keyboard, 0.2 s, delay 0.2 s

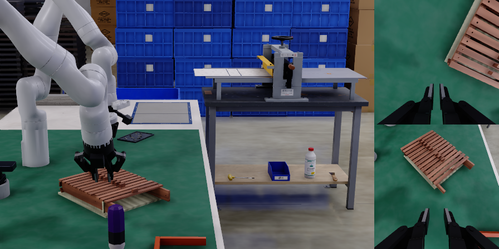R -223 497 1439, -1 86 50, 100 0 2, 28. L -277 558 1926, 0 100 -1, -37 -1 -93, 11. Camera 669, 0 24 97, 100 0 0

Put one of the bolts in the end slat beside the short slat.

L> d1 f1 w45 q7
